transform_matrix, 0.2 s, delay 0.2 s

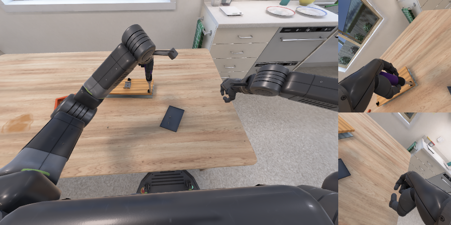R 441 -286 143, 0 0 -100, 100 0 0, 2, tips 18 34 107, 18 60 108, 7 43 74, -10 40 66, -21 39 60. L 557 63 205, 6 13 -99, -100 5 -6, 23, tips 15 -28 124, 24 -65 124, 7 -66 124, -10 -43 56, -22 -42 51. Base. Head -3 53. Camera 105 -6 562, 54 -3 -84, -6 -100 0
right matrix: -0.004 1.000 -0.003 0.441 1.000 0.004 0.005 -0.286 0.005 -0.003 -1.000 0.143; gripper: 0.002; thumb: 0.018 0.034 0.107; index: 0.018 0.060 0.108; middle: 0.007 0.043 0.074; ring: -0.010 0.040 0.066; little: -0.021 0.039 0.060
left matrix: -0.044 -0.997 0.062 0.557 -0.990 0.052 0.133 0.063 -0.136 -0.055 -0.989 0.205; gripper: 0.023; thumb: 0.015 -0.028 0.124; index: 0.024 -0.065 0.124; middle: 0.007 -0.066 0.124; ring: -0.010 -0.043 0.056; little: -0.022 -0.042 0.051
base: 0.000 0.000 0.000
head: -0.059 0.922

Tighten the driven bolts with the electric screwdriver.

right matrix: -0.004 1.000 -0.003 0.441 1.000 0.004 0.004 -0.286 0.004 -0.003 -1.000 0.143; gripper: 0.003; thumb: 0.018 0.034 0.106; index: 0.018 0.061 0.108; middle: 0.007 0.043 0.073
left matrix: -0.019 -0.979 0.205 0.536 -0.975 0.064 0.213 0.052 -0.222 -0.196 -0.955 0.199; gripper: 0.008; thumb: 0.017 -0.049 0.116; index: 0.022 -0.055 0.121; middle: 0.006 -0.056 0.120; little: -0.021 -0.041 0.051
